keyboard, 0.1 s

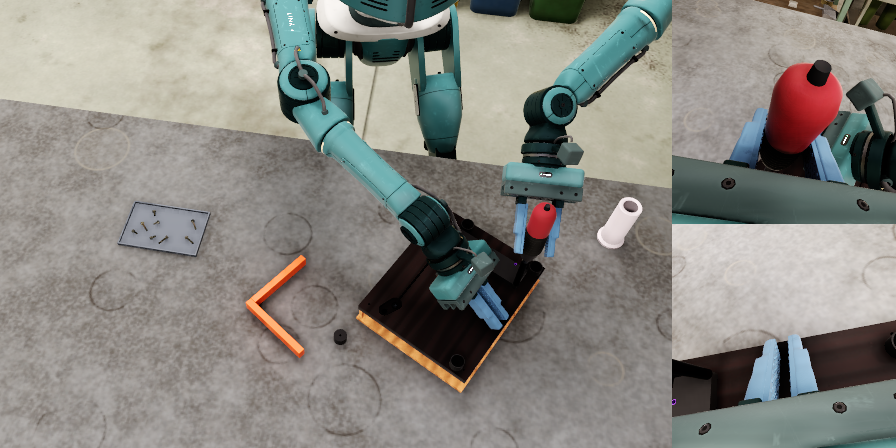R 263 1004 467, 60 65 -46, -60 -1 -80, 11. L 298 871 518, -12 52 -84, -99 3 15, 34. Base. Camera 1830, 0 84 54, 100 0 0

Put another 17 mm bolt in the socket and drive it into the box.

L> x24
